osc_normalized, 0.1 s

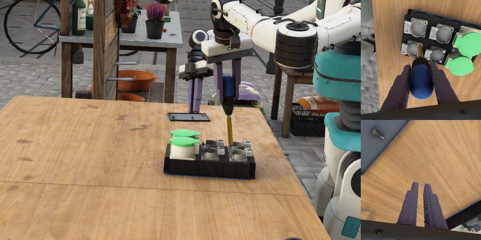R 510 -227 827, -4 49 -87, -78 52 33, 11. L 386 166 980, -8 -27 -96, 89 42 -19, 36. Base. Camera 337 1789 1363, 10 -96 -27, -99 -12 6

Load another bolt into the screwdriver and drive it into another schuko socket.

[0.002, -0.038, -0.010, -0.032, -0.052, 0.106, 0.83, 0.000, 0.000, 0.000, 0.000, 0.000, 0.000, 0.59, 0.000, 0.000, 0.000]
